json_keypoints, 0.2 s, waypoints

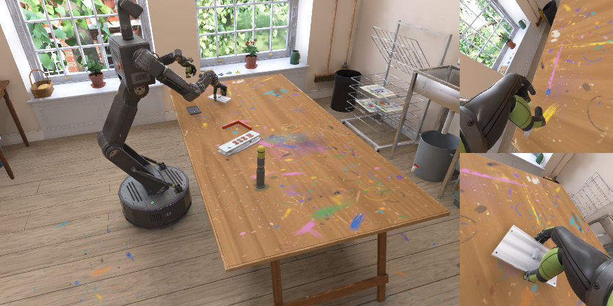R 586 4 38, 0 0 -100, 94 35 0, 75, tips 15 2 125, 24 92 125, 7 92 125, -10 43 56, -22 41 51. L 500 280 122, 0 0 -100, -89 -46 0, 17, tips 17 -24 106, 17 -69 107, 7 -44 74, -10 -40 66, -21 -39 60. Base. Camera -422 -1928 980, 41 73 -55, 86 -50 -3
{"right": {"points": [585.9, 4.2, 158.3, 541.5, -12.8, 38.3, 630.1, 20.6, 38.2], "thumb": [15.0, 2.2, 124.6], "index": [23.8, 91.6, 125.4], "middle": [6.5, 92.1, 125.2], "ring": [-9.8, 43.5, 55.6], "little": [-21.6, 41.4, 50.9]}, "left": {"points": [499.8, 280.5, 242.4, 483.8, 271.9, 122.4, 516.9, 289.1, 122.5], "thumb": [16.9, -24.2, 106.4], "index": [17.0, -69.4, 107.4], "middle": [6.6, -43.7, 74.1], "ring": [-9.8, -40.4, 65.6], "little": [-21.0, -39.2, 59.6]}, "base": [0.0, 0.0, 0.000]}

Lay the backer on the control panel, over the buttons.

{"right": {"points": [562.9, -77.5, 185.3, 522.9, -80.5, 65.3, 602.9, -74.9, 65.3], "thumb": [17.0, 33.6, 122.0], "index": [22.7, 75.1, 125.6], "middle": [6.3, 78.1, 124.0], "ring": [-9.9, 43.7, 55.4], "little": [-21.3, 41.4, 50.9]}, "left": {"points": [499.4, 280.2, 242.4, 483.2, 271.9, 122.3, 517.0, 289.4, 122.6], "thumb": [16.6, -23.7, 106.4], "index": [16.7, -69.4, 107.3], "middle": [6.6, -43.7, 73.4], "ring": [-9.8, -40.3, 65.7], "little": [-21.1, -39.2, 59.1]}, "base": [0.0, -0.3, 0.000]}
